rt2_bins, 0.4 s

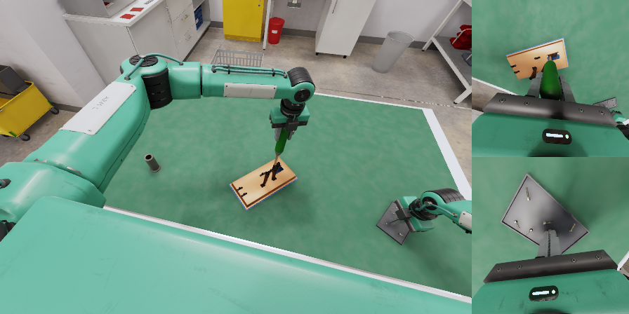R 484 -523 15, 0 0 -100, -96 -27 0, 2. L 605 -41 249, 2 0 -100, 34 -94 1, 33. Base. Camera 127 14 770, 56 14 -82, 23 -97 0

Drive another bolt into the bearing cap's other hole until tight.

0 128 128 128 128 128 128 255 128 127 126 128 128 128 201 128 128 128
